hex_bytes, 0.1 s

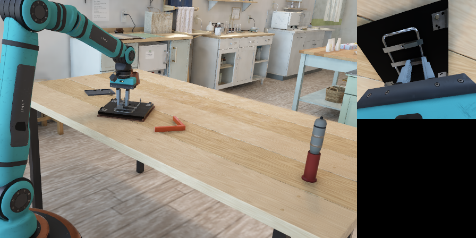R -226 493 1625, 0 100 0, -99 0 16, 27. Base. Camera 1297, 2 32 95, 100 -7 0

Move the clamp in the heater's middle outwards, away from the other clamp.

7FA8007D3800800800FEE800800800
